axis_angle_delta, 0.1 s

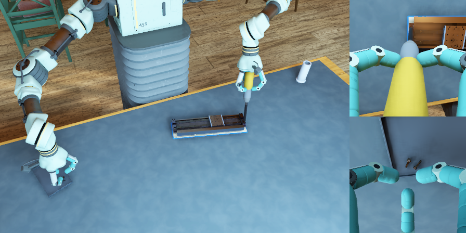R 521 -502 40, 0 0 -100, -95 30 0, 25, tips 0 -21 132, 18 10 132, -18 10 132. L 486 267 175, 30 -4 -95, 24 -96 12, 24, tips 0 21 132, 16 -9 132, -18 -10 132. Base. Camera 1218 -331 986, -63 24 -73, 36 93 0

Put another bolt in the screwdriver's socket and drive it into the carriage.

right position: 0.0 0.0 0.0; gripper: 2.5; thumb: 0.0 0.0 0.0; index: 0.0 0.0 0.0; middle: 0.0 0.0 0.0
left position: -0.2 -0.4 0.0; rotation: 0.92 0.24 0.31 0.3; gripper: 1.0; thumb: 0.1 -1.5 -1.0; index: -2.0 1.3 -1.9; middle: 1.4 0.9 -1.0
base: 0.0 0.0 0.0
